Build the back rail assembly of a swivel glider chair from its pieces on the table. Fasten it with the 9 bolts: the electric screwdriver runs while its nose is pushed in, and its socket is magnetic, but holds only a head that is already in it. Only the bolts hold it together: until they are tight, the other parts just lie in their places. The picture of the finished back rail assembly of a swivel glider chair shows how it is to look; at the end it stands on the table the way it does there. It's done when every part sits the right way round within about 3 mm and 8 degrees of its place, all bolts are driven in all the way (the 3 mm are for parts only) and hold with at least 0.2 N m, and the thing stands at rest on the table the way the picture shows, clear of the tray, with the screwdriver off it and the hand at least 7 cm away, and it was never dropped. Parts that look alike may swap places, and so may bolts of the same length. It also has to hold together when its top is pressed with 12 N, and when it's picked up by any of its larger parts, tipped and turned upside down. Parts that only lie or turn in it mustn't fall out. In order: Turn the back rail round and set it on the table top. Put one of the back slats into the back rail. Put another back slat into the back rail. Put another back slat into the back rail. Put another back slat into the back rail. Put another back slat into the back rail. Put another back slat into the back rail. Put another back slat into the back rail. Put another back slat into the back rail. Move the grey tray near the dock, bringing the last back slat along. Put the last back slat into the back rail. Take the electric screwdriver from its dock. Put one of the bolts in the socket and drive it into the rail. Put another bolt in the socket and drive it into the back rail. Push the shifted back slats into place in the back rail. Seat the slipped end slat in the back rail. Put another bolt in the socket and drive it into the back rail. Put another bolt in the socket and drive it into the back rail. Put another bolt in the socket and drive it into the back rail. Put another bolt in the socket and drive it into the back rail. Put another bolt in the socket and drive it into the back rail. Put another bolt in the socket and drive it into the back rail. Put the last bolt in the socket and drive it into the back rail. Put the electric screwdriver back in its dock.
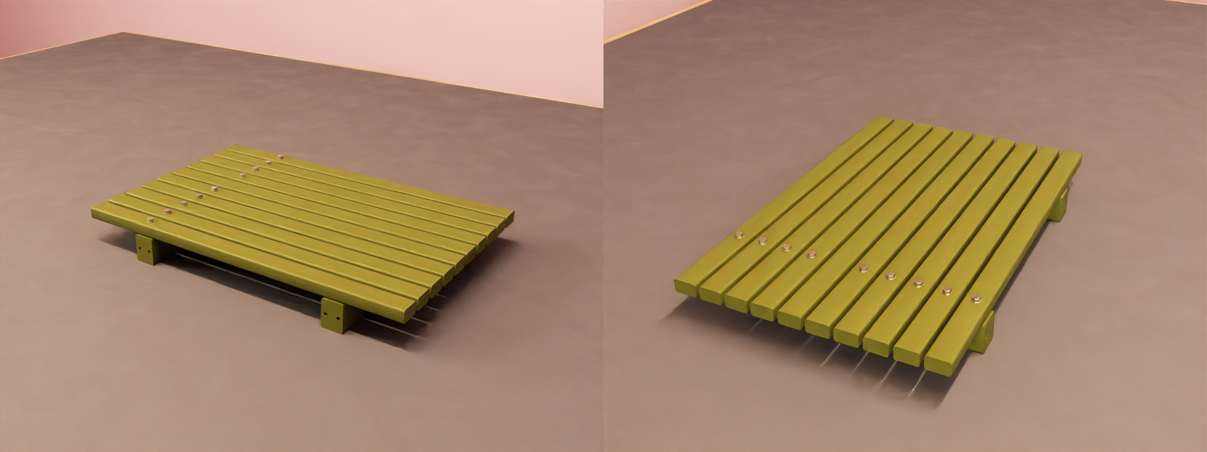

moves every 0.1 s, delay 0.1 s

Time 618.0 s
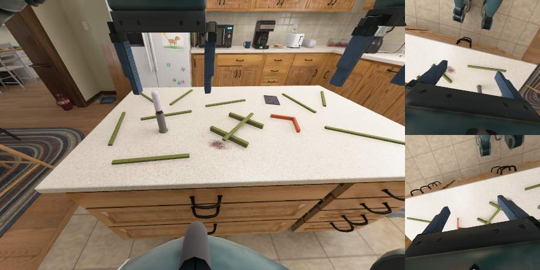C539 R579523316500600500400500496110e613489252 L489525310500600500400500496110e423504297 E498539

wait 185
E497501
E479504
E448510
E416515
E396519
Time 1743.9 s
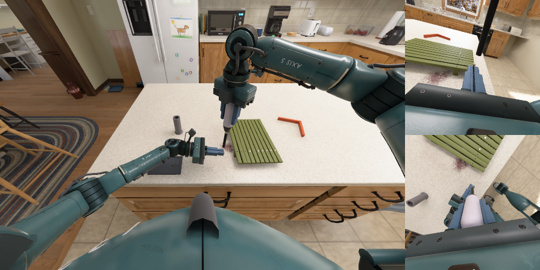C545 R524574341500600501569501428033e590534307 L525618341599512497497500400002e423596287 E500545

R502510501
R501509500
R500507500
R500505500500498500500
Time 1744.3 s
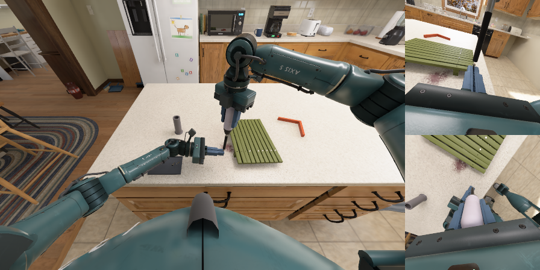C545 R525579342500600501569501428033e590536307 L525618341599512497497500400002e423596287 E500545

R500502500500495500500
R500500500500490500500
R500500500500485500500
R500500500500481500500
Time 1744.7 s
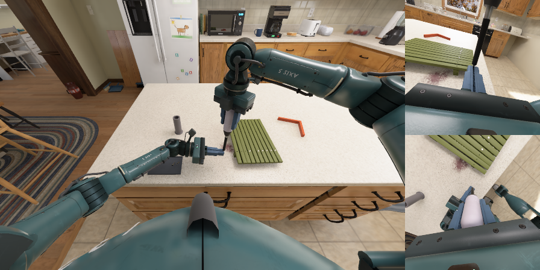C545 R525580342500600501575501434033e591537307 L525618341599512497497500400002e423596287 E500545

R500500499500476500500
R500500499500472500500
R501500499500470500500
R501500500500468500500
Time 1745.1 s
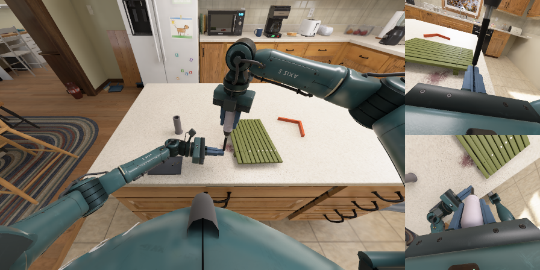C545 R524580342500600501593501463033e591537307 L525618341599512497497500400002e423596287 E500545

R501501500500467500500
R500500500500467500500 L499500500
R500500500500468500500
R500499500500468500500
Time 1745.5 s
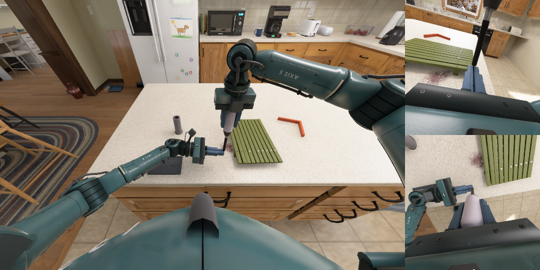C545 R524580342499600501599501510033e591538307 L525618341599512497497500400001e423596287 E500545

R500500500500467499500
R500500500500467499500
R500500500500467500500
R500500500500478500500
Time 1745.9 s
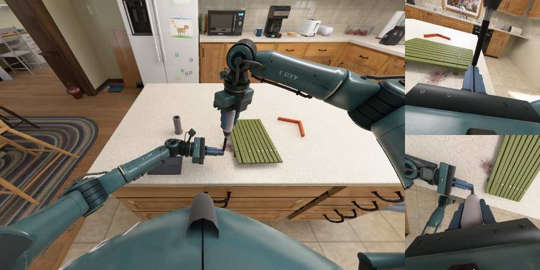C545 R524580342499600501583500556033e591538307 L525618341599512497497500400001e423596287 E500545

R500500499500500500500
R500500499500512499500
R500500500500509500500
hold
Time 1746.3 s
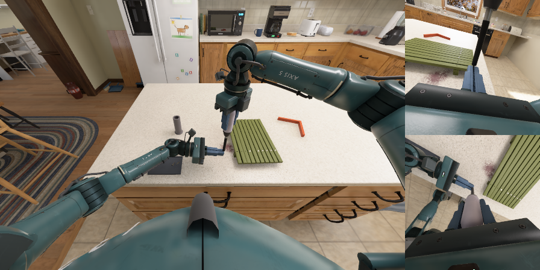C545 R524580341499600501578500562033e591538307 L525618341599513497497500400002e423596287 E500545

hold
hold
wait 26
L500499500500500500515
R500502499 L500499500500500500506
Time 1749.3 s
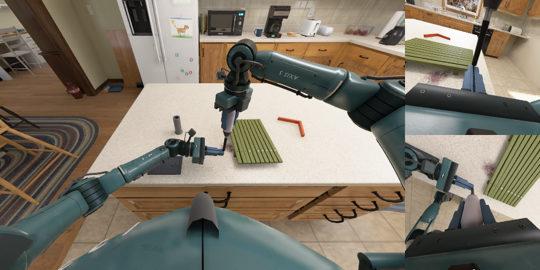C545 R524580342499600501579501561033e591538307 L525618341599513497497500400002e422596287 E500545

R500503499
R500501500
L500500500500500500505
hold
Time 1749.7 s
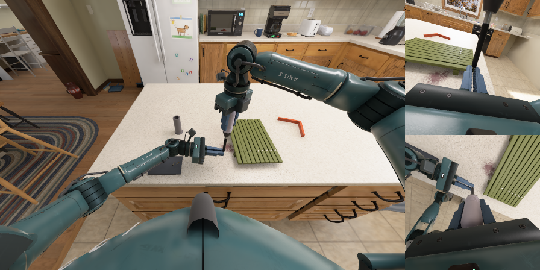C545 R524581341498600501579501561033e591539307 L525618342599513497497500400006e422596287 E500545

hold
hold
R500496500
R500488500
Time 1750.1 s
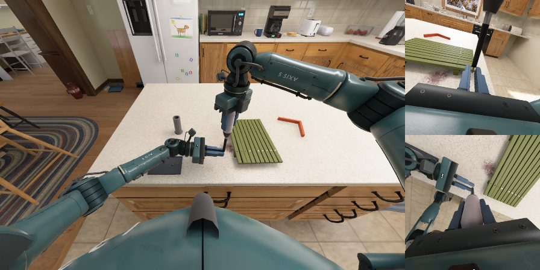C545 R524581341499600501579501561033e591539307 L525618342599513497497500400011e422595287 E500545

R501482501500502500500 L495499500
R505481502500504500500 L484497499501502500500
R514488505500509500500 L475496499506507503500
R525500510500515500500 L472495497515516509500
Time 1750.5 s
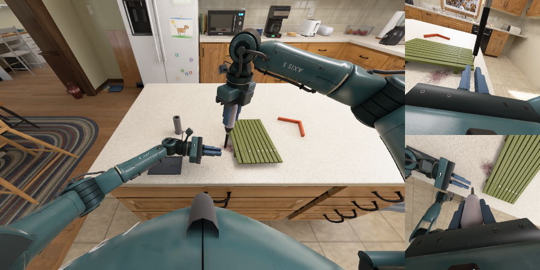C545 R526575342499600501581501558033e591536307 L521617341599513495495501400011e421595287 E500545

R532510512500519500500 L472495495522524513504
R534515513500520500500 L471497495525527515500
R534515513500520500500 L470499496525528515500
R533514512500520499500 L469502496525528516500
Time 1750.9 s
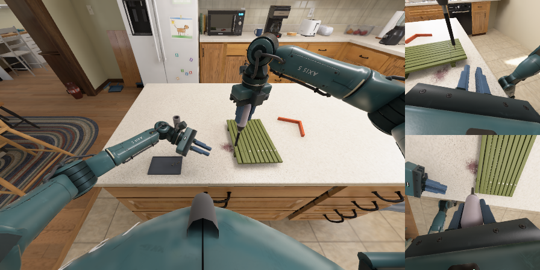C545 R541580348499600501595501530033e600539302 L507615339586540468455531416015e416582296 E500545

R530513512500519499500 L469505497525529516500
R526512510500517500500 L468508498525529515500
R520512507500512500500 L469510500525528515500
R512511504500507500500 L468512501525528516503
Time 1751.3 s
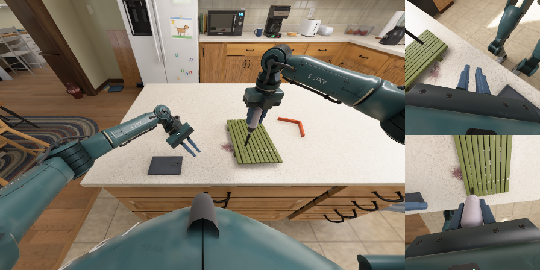C545 R553586352499600501600501506033e605541299 L493618338557571459419540457015e416572302 E500545

R504509501 L469514502525528515500
L469516502525528515496
L469518503525528515500
L468521505525527515500
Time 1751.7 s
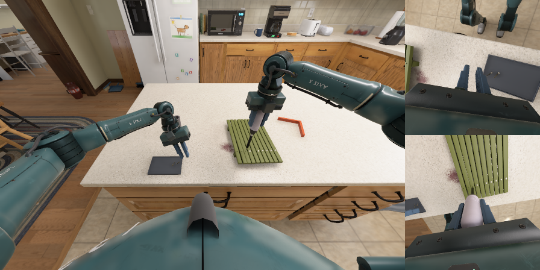C545 R554589353499600501600501503033e606543298 L481624339527592471404529502013e414567303 E500545

L470521505523526514500
L475519504520523512500
L483513503515516509500
L492506502508508505500
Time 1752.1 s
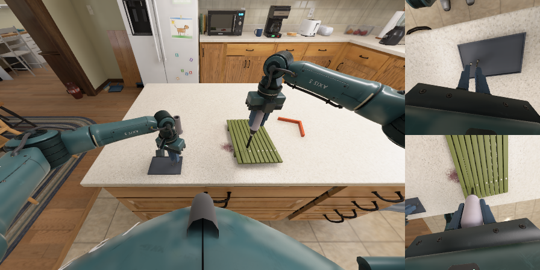C545 R554589353499600501600501503033e606543298 L469633341501600499410502544014e407564301 E500545

L499501501502502501500
hold
hold
hold
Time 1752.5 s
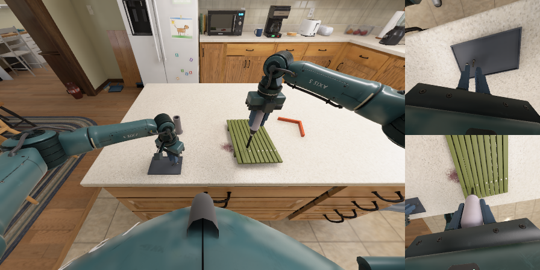C545 R554589353499600501600501504033e606542298 L469634341500600501411500545014e407564301 E500545

hold
hold
hold
hold
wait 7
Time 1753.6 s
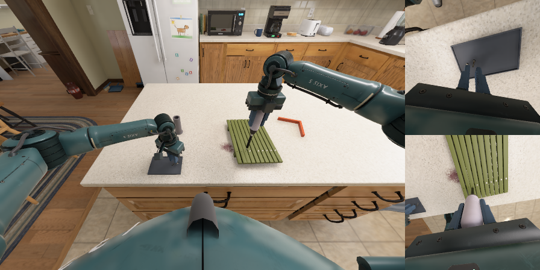C545 R554589353499600501600501504033e606543298 L469634341500600500411500545014e407564301 E500545

hold
hold
hold
hold
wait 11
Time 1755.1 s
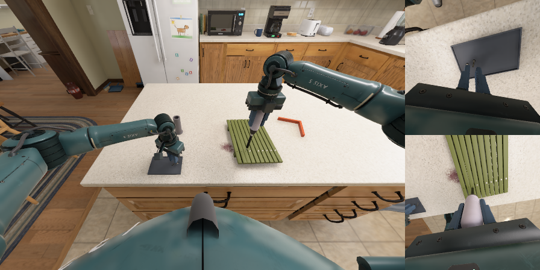C545 R554589353499600501600501504033e606543298 L469634341500600500411500545014e407564301 E500545

hold
hold
hold
hold
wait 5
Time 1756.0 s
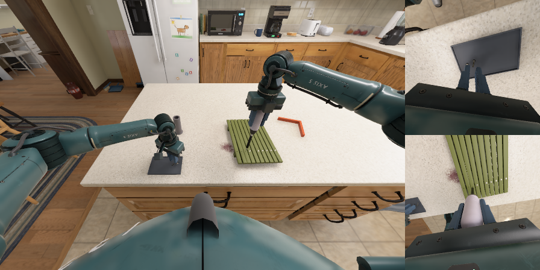C545 R554589353499600501600501504033e606543298 L469634341500600500411500545014e407564301 E500545

hold
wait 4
R500501500
R500504501
R500506501501500500500
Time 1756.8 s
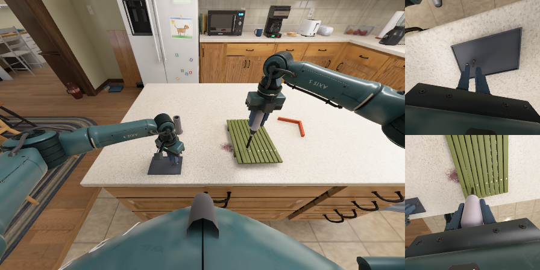C545 R554589353499600501600501504033e606543298 L469634341500600500411500545014e407564301 E500545

R500505500
R500503500
hold
hold
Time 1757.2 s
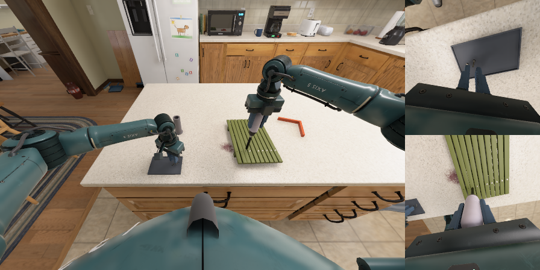C545 R554591353499600502600501504033e606544298 L469634341500600500411500545014e407564300 E500545

hold
hold
hold
hold
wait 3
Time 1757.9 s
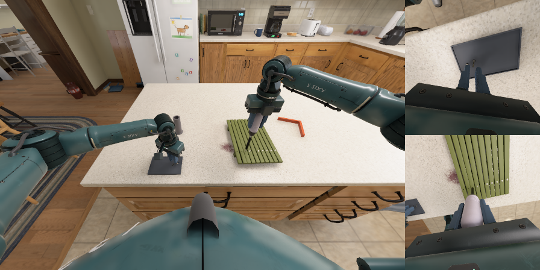C545 R554591353499600502600501504033e606544298 L469634341500600500411500545014e407564301 E500545

hold
hold
R500499499
hold
R500500499
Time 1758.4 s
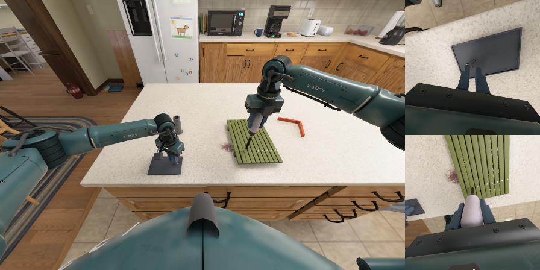C545 R554591353499600502600501504033e606544298 L469634341500600500411500545014e407564301 E500545

R500501499
R501501499
R501501500
R500502500
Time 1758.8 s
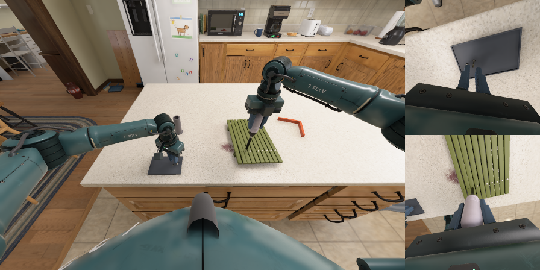C545 R554592353499600502600501504033e606544298 L469634341500600500411500545014e407564301 E500545

R500503500
R500505500
R500505500
R500505500
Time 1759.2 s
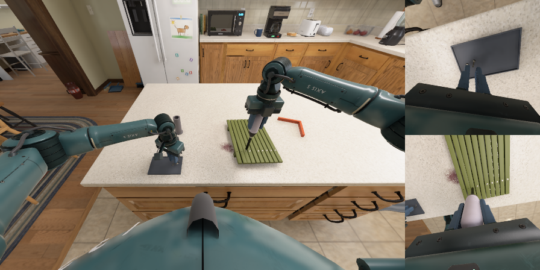C545 R554592353499600502600501504033e606544298 L469634342500600501411500545014e407564301 E500545

hold
hold
hold
hold
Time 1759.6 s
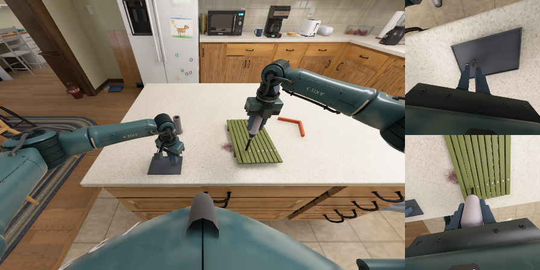C545 R554594353499600502600501504033e606545298 L469634341500600500411500545014e407564301 E500545

hold
hold
hold
hold
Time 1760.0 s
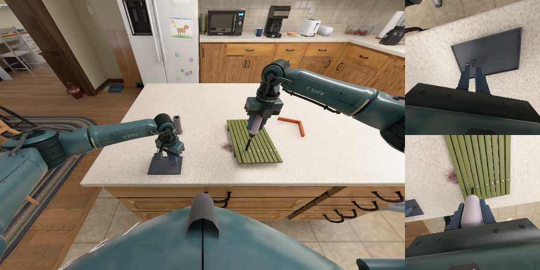C545 R554594353499600502600501504033e606545298 L469634341500600500411500545014e407564301 E500545

hold
hold
hold
hold
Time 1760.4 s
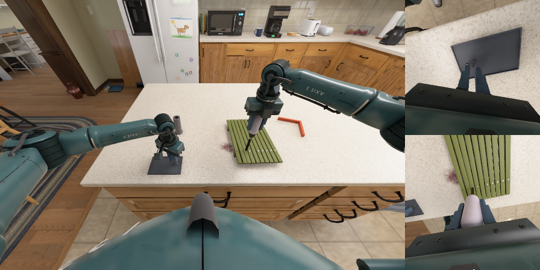C545 R554594353499600502600501504033e606545298 L469634341500600500411500545014e407564301 E500545

hold
hold
hold
hold
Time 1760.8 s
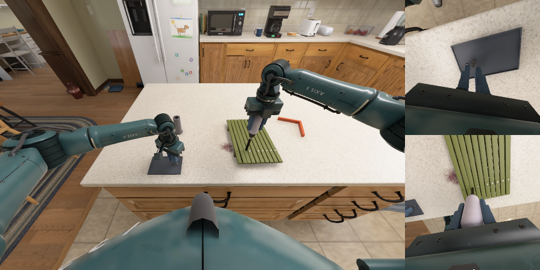C545 R554594353499600502600501504033e606545298 L469634341500600500411500545014e407564301 E500545

hold
hold
hold
hold
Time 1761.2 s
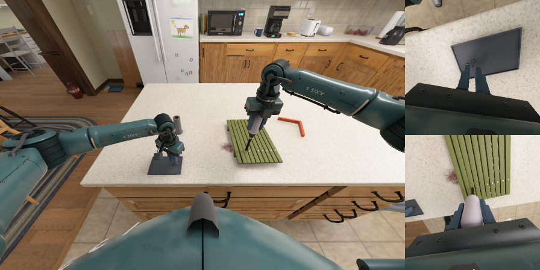C545 R554594353499600502600501504033e606545298 L469634341500600500411500545014e407564301 E500545

hold
hold
hold
hold
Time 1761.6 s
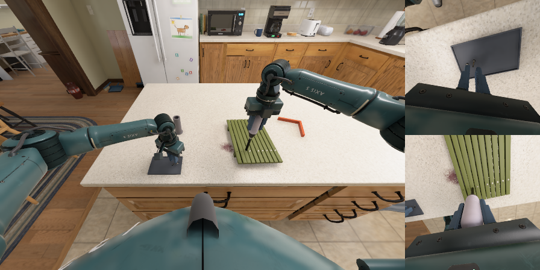C545 R554594353499600502600501504033e606545298 L469634341500600500411500545014e407564301 E500545

hold
hold
hold
R500499501
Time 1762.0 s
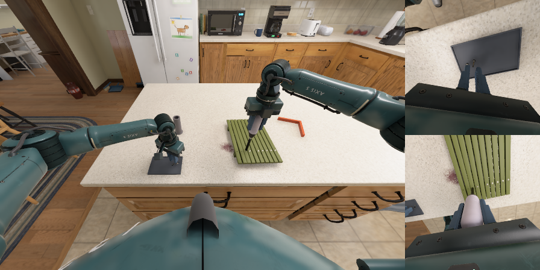C545 R554594353499600502600501504033e606545298 L469634341500600500411500545014e407564301 E500545

hold
hold
hold
hold
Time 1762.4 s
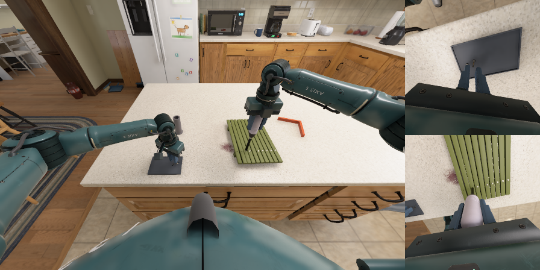C545 R554594353499600502600501504033e606545298 L469634341500600500411500545014e407564301 E500545

hold
hold
hold
hold
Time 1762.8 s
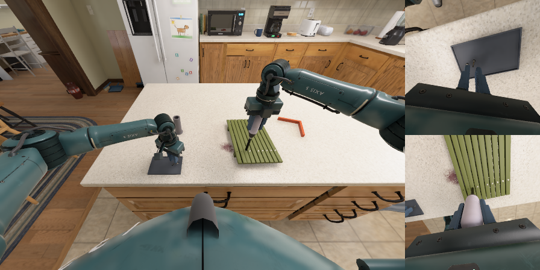C545 R554594353499600502600501504033e606545298 L469634341500600500411500545014e407564301 E500545

hold
hold
hold
hold
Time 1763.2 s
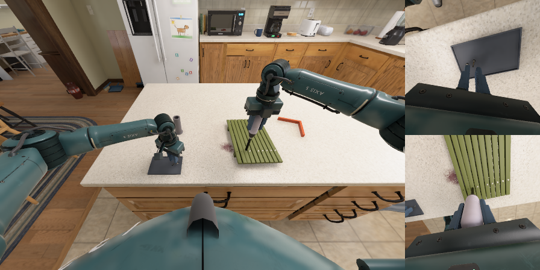C545 R554594353499600502600501504033e606545298 L469634341500600500411500545014e407564301 E500545

hold
R499502500
R499505500
R499507500
